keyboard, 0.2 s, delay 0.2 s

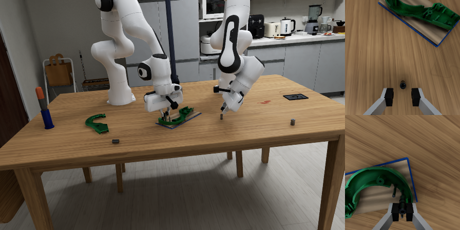R -68 461 1133, 1 100 -1, -84 0 -54, 11. L 225 466 1147, -57 82 1, 1 0 100, 29. Camera 519, -3 38 92, 100 7 0

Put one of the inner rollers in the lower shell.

R> f5 x11
